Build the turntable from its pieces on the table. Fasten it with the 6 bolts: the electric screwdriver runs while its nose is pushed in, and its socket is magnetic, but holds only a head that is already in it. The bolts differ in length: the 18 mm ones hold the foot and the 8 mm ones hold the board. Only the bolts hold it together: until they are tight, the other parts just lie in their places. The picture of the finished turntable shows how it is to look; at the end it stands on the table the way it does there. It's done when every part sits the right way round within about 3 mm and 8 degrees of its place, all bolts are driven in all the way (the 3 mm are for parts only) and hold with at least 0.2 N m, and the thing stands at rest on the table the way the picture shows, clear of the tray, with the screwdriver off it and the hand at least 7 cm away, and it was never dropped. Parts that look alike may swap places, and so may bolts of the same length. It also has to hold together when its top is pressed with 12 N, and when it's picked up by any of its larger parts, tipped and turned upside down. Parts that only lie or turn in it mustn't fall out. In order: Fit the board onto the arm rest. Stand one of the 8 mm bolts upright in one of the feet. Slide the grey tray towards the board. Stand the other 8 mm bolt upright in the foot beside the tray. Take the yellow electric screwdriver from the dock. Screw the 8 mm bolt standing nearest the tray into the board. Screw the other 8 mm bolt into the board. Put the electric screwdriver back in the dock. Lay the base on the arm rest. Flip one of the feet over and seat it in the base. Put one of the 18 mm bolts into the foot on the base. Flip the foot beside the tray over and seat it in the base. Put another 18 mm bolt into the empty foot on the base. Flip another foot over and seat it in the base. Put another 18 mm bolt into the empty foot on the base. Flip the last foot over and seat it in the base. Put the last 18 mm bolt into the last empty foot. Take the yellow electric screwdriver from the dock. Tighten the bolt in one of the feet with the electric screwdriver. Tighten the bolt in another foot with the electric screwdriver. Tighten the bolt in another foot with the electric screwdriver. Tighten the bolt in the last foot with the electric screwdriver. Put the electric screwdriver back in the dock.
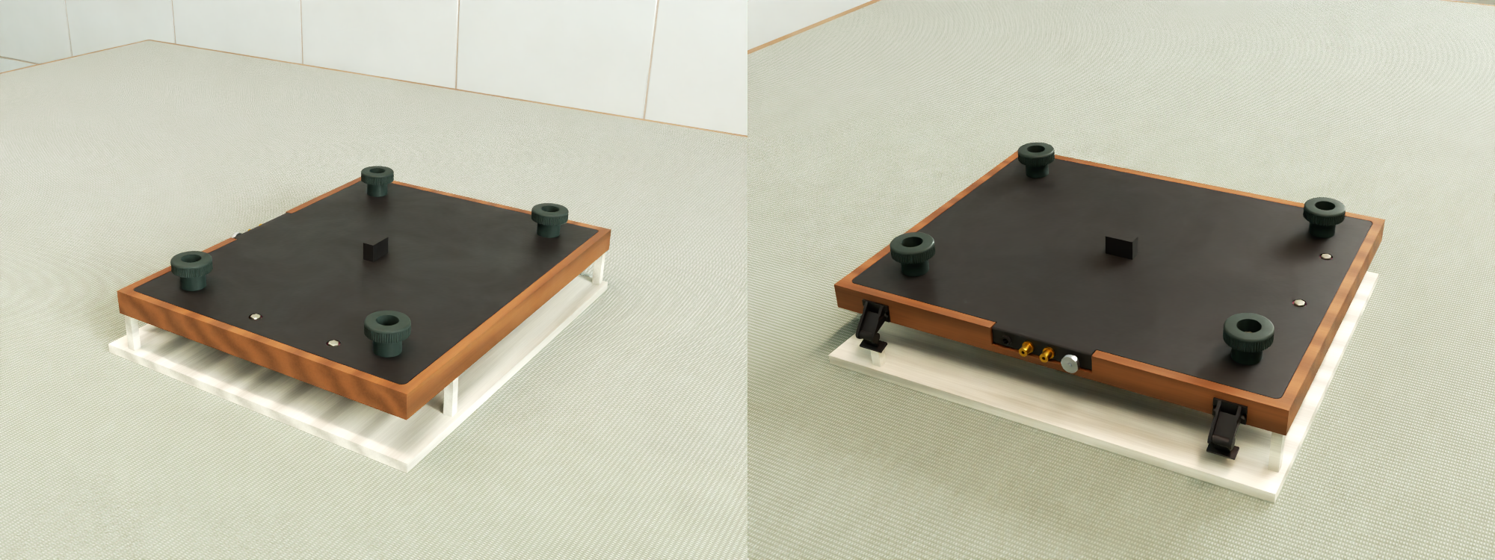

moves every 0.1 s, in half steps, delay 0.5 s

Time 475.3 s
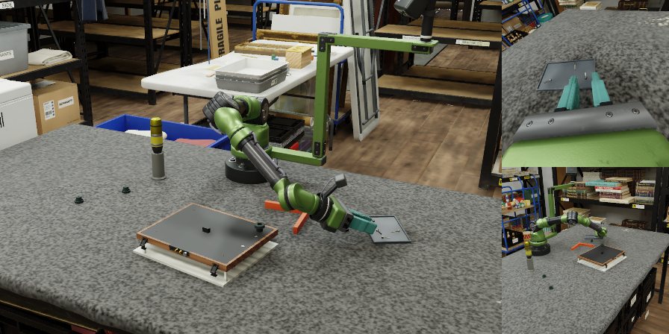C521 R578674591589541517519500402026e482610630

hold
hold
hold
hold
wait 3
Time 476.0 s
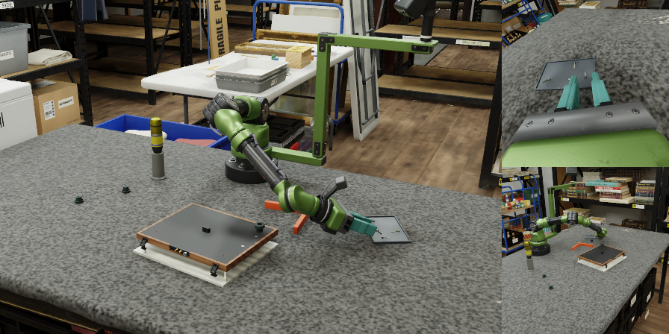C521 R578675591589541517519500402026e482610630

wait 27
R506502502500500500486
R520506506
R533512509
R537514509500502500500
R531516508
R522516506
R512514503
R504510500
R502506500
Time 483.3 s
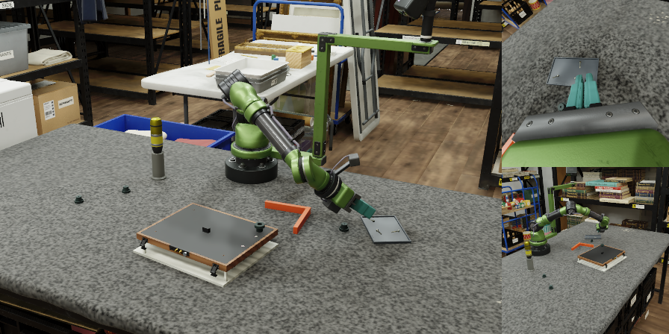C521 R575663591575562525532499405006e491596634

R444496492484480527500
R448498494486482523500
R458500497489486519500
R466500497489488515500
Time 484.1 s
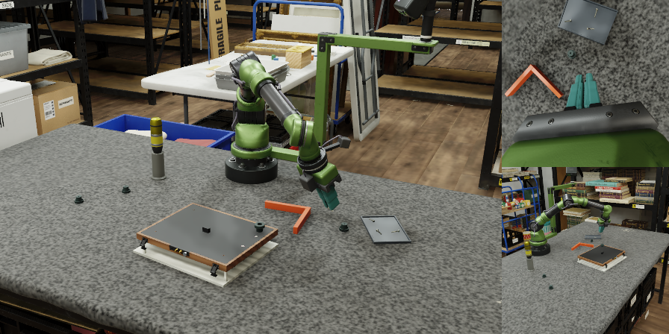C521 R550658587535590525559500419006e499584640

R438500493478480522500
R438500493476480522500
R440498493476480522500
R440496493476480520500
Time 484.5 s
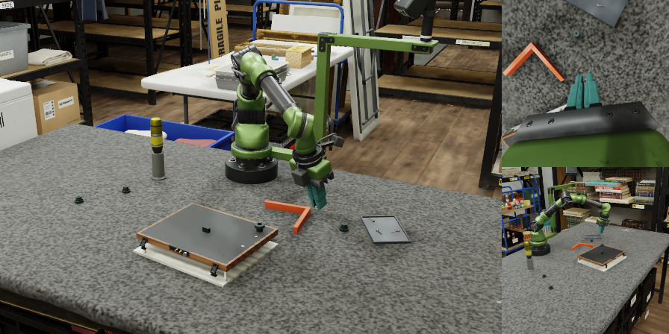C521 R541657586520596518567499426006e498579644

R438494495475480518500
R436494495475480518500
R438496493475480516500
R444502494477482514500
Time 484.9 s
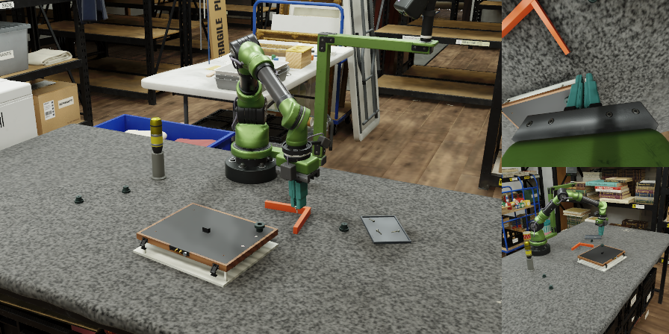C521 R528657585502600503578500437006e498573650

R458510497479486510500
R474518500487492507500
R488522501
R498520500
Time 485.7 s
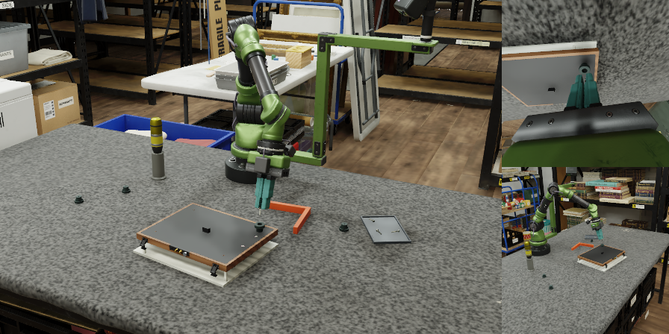C521 R508659583486595473590500456006e495564662

hold
hold
hold
hold
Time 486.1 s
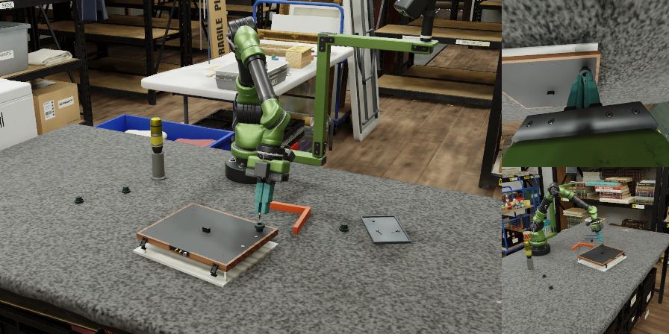C521 R509661583486595472590500456006e495565661

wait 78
R500504500
R500508500498500498500
R500512500
R500514500
R500516500
R500512500
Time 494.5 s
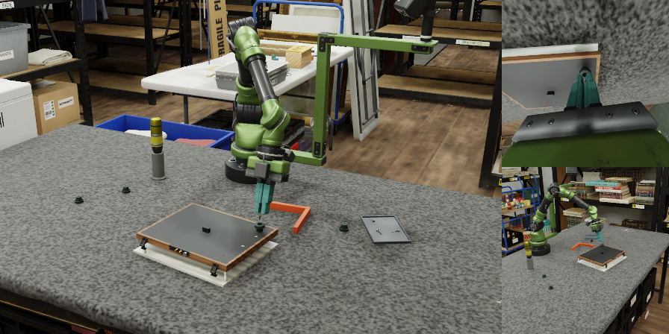C521 R509662583486595472590500456006e495565661

R500508500
R500506500
R500504500
R500504500
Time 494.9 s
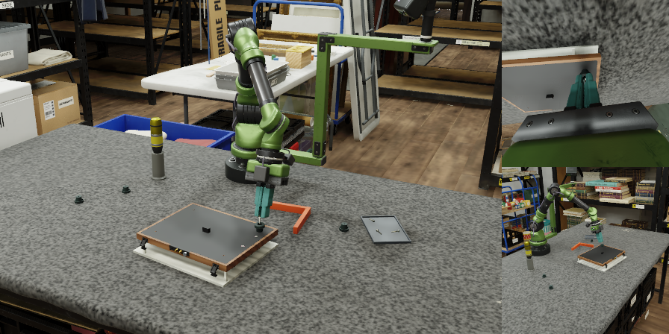C521 R509665583487595472590499456006e495566660

hold
R500504500
hold
R500504502
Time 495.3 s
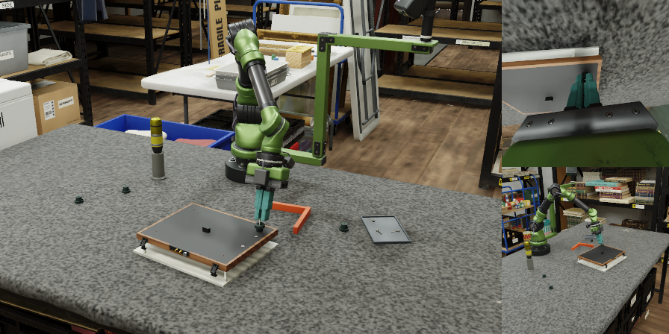C521 R509666583487595472590499456006e495566659

hold
hold
hold
hold
hold
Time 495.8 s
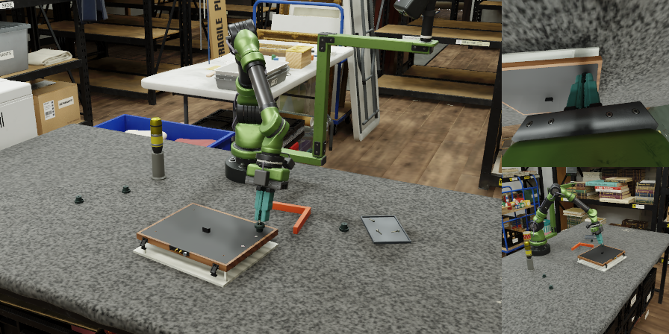C521 R509667583487595471590499456006e495566659

hold
hold
R500500500500500500520
hold
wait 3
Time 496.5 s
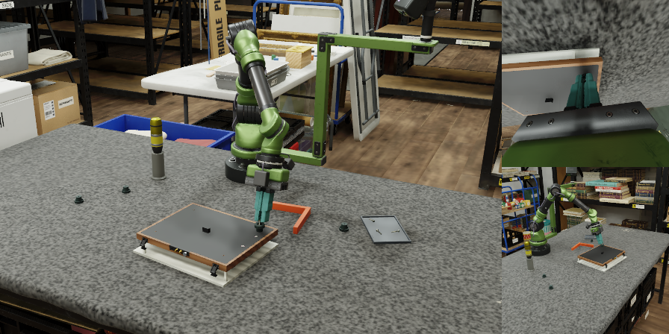C521 R508667583487595472590499456006e495566659

hold
hold
hold
hold
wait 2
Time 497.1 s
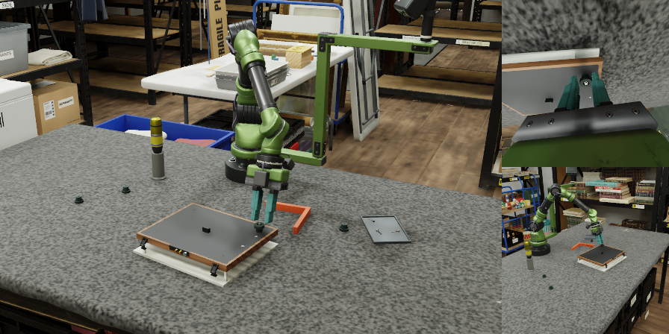C521 R508667583487595472590499456026e495566659

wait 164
R500500498500502500500
R500496498500510500500
R498494498500522500513
R498494500500530502500
R498498498500536502500
R498500498500538500500
R496500498498538500500e509508489
R498498498498538502500
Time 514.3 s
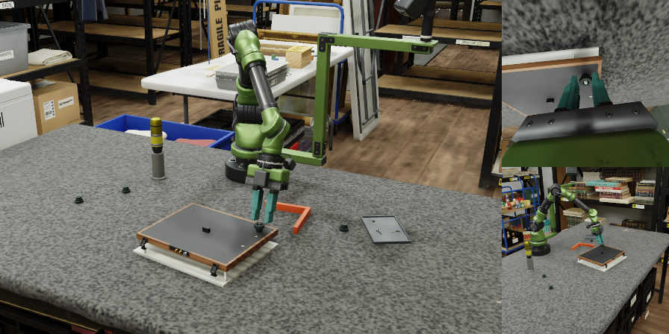C521 R508666583485595473586499449026e496566659

R498500498500538502500
R498500500500538500500
R498500500500538500500
R498500498500538502500
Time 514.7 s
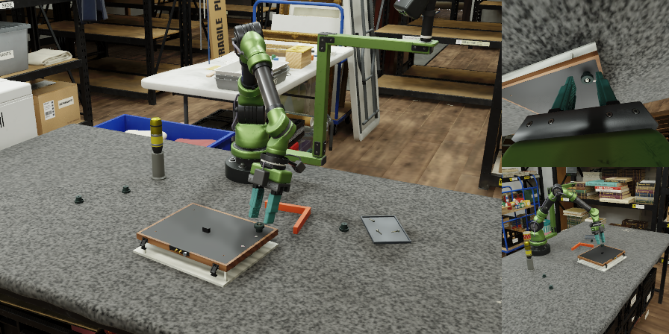C521 R508666583478595477569499428039e500568657

R498500498500538502500
R498500498500536502500
R498500500500536500500
R498500498500538500500
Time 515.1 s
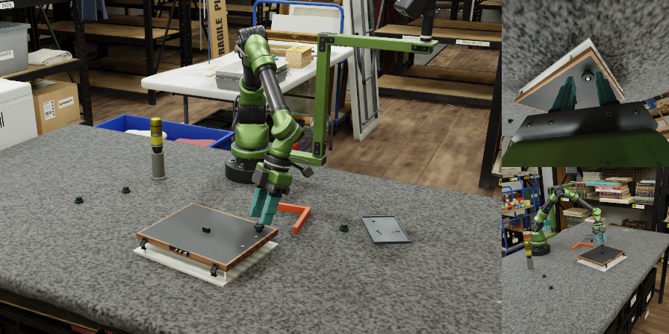C521 R507666583472595484546499411039e503570654

R500502498500538502500
R500500500500538502500
R500500500500538500500
R498500498500538500500
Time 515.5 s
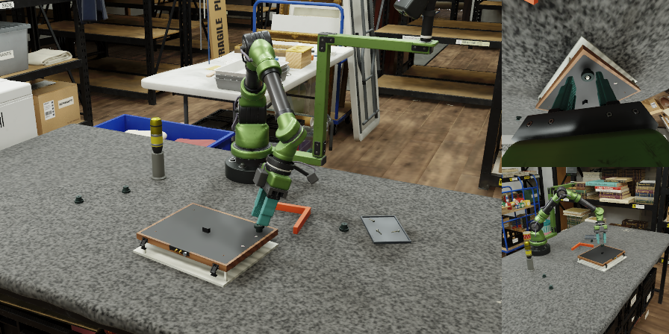C521 R507666582468594493519499402039e506572651

R498502500502536502500
R498504500502536502500
R500508500500532500500
R498512500500520500500
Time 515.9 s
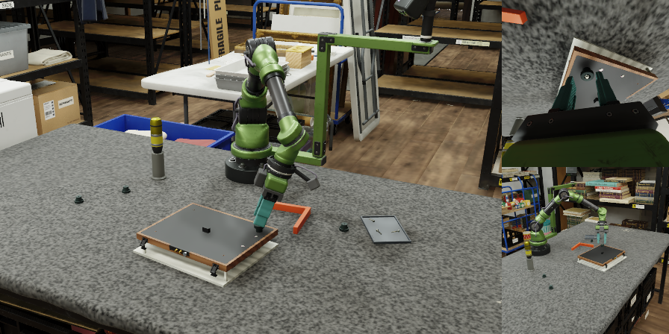C521 R507666582467594502491499400039e508576647

R498518502500508500500
R500516502
R500510500
hold
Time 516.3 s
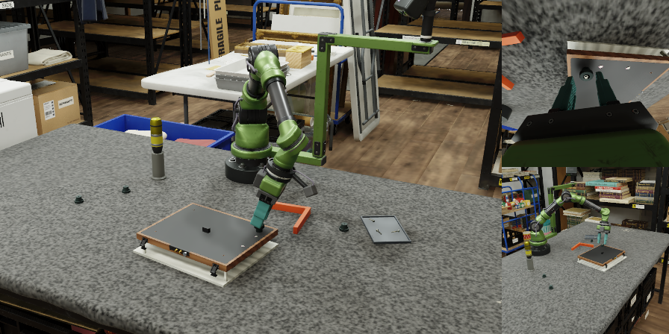C521 R507667582468594511467500405039e509579645

R500502500
R500502500
hold
hold
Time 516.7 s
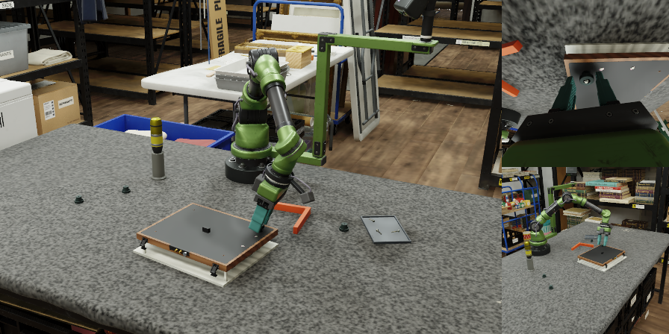C521 R506670582468594513462500408039e509581643

hold
hold
hold
hold
hold
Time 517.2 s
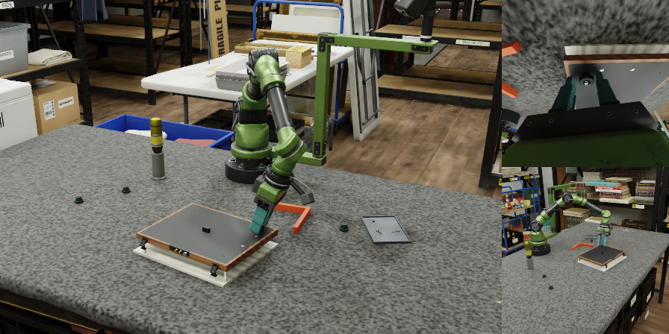C521 R506670582468594513462500408039e509581643

hold
hold
hold
hold
R500500500500500500488
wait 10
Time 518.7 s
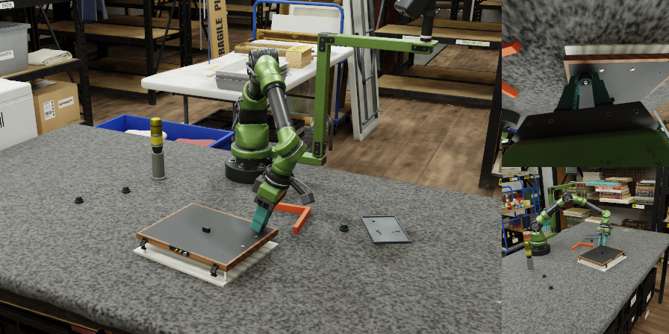C521 R506670582468594513462499408027e509581643

hold
hold
hold
R500500500500500500511
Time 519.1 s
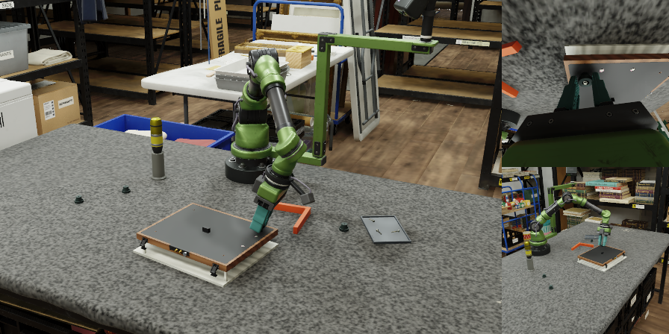C521 R506670582468594513462500408027e509581643

hold
hold
hold
hold
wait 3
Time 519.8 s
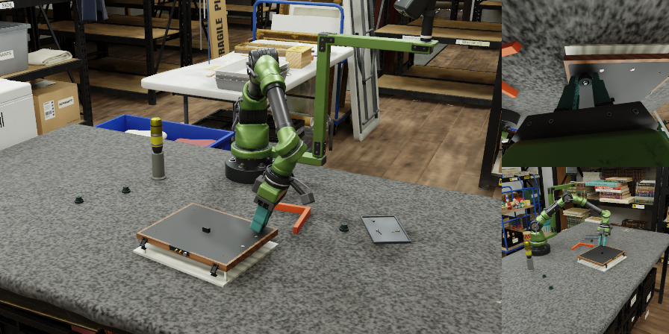C521 R506670582468594513462500408032e509581643

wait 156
R500494500
R504480502498500498500
R512472505497498492500
R523474512493494481500
R529480514492492477500e472466530
R525488512491492481500
R523494510493494481500
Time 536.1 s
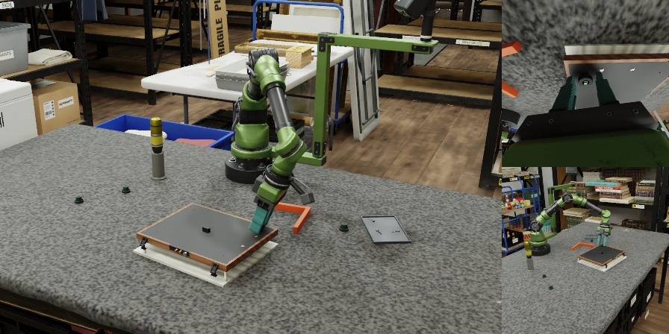C521 R506669582468594513462500408038e509580643

R531494512492492475500
R537494515490490469500
R539494519490490467500
R541494519492490467500
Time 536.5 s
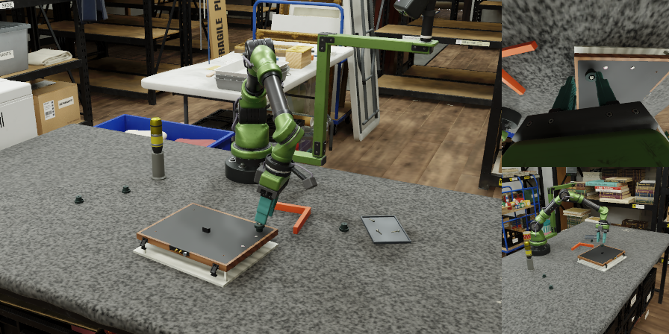C521 R511664584480598506466499406038e505574649

R541496519492488467500
R539496519493488465500
R537496519494490467500
R533498517494490471500
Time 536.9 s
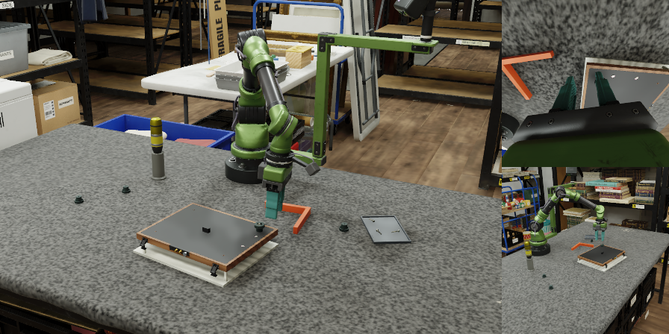C521 R517663587496600500471499404038e501570653

R527498514496492476500
R525500514498494478500
R531500516496492474500
R537500521496490468500
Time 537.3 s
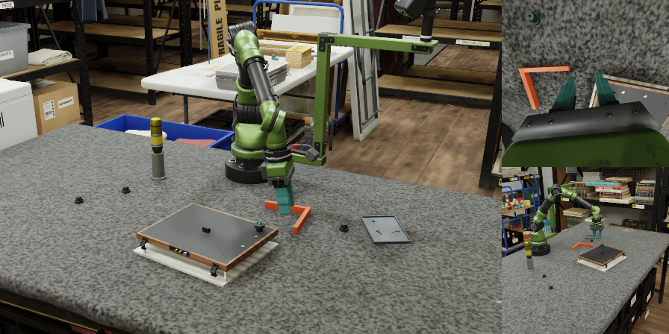C521 R526662591523597495480499402038e493567659

R539500519497488466500
R539502517497488466505e441532485
R539504519499488466500
R537506517499488466500
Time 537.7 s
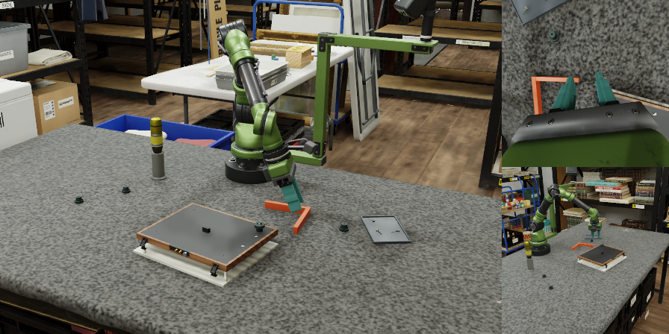C521 R533662595541591494486499401038e487567660

R539510519501490464500
R539514519501490464500
R539520519501488466497
R535524517500490470500
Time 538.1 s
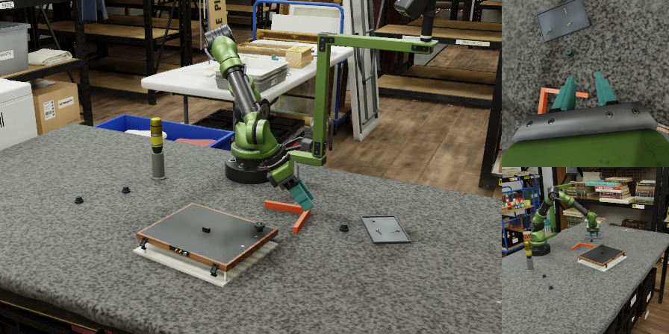C521 R541663599563578496494499400038e475573657

R527530512502494478500
R517532507501498488500
R512528503
R508520501
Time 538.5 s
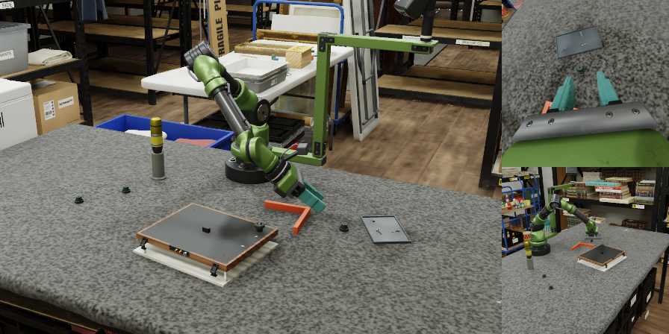C521 R549665603581559502502500400043e464587651

R504512500
R502508500
hold
R502502500
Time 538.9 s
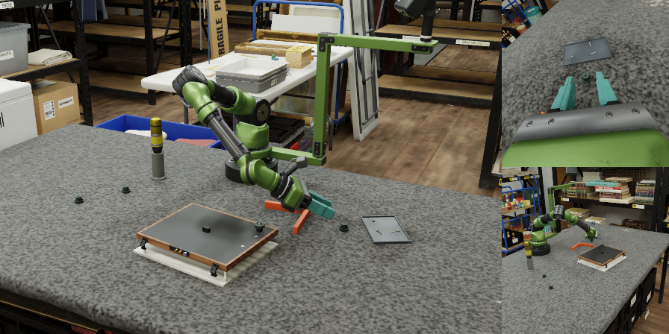C521 R555672605588547505506500400040e460598646

hold
hold
hold
hold
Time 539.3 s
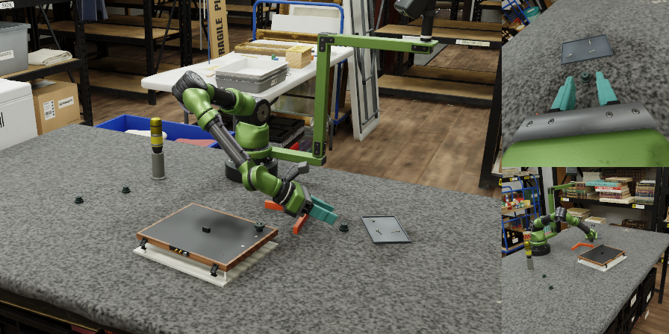C521 R556674605588548505506500400040e460599645

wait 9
R500502500500498500496
R510506501
R522514502
R532518504500500500506
R534520505
R528518502
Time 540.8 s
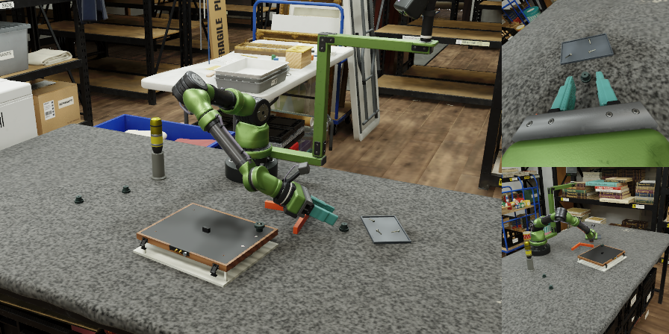C521 R556674605588548506507500400040e460600645

R518516501
R510512501
R506508500
R502504500
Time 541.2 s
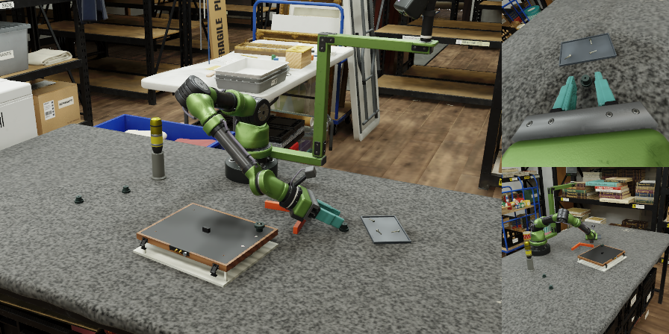C521 R562678606588548506507500400036e463603641

R502504500
R502502500500502500464
R500500500
R498500500500500500500
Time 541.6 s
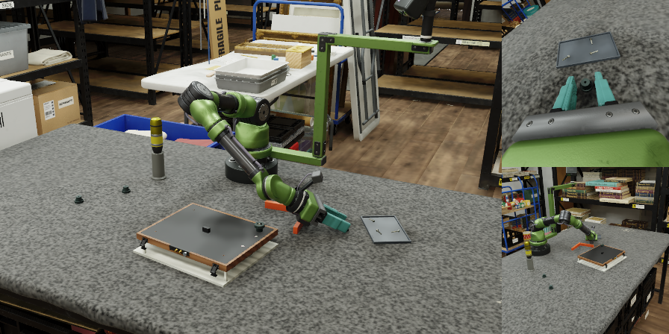C521 R565681606588548506507500400036e465605639

R500500500
hold
hold
hold
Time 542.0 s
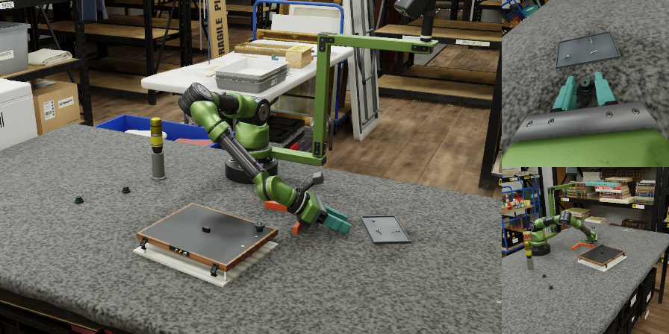C521 R565681606588548505506500400036e464606639

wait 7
R500498500500500506500
R500492500499500516500
R502490500498500526500
R502490502498500532500
R502492502497500536500
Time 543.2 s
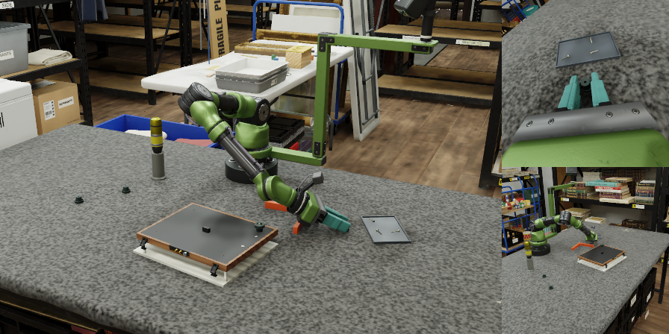C521 R565681606588548506507500400024e465606639

R500496500497500538500
R502500500497500538500
R502502500497500538500
R502502500497500538500
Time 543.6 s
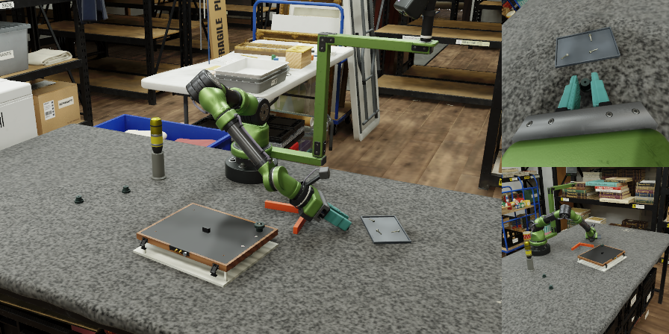C521 R565679606579562505507500400024e474593641

R502502500497500538500
R502502500497500538500
R500502500497500540500
R500502500497500540500
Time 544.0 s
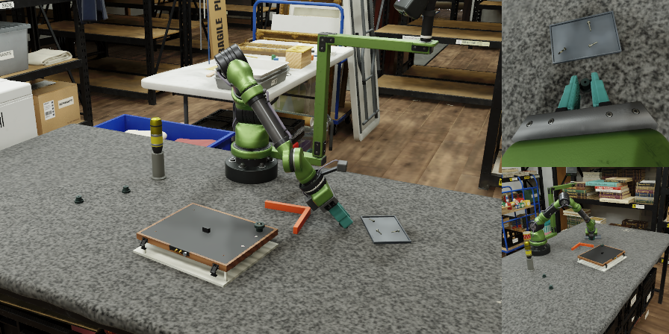C521 R565679606561579504507499400024e488581644

R502502500497500538500e565500519
R500502500497500538500
R500504500497500538500
R500504500497500538500e550518504
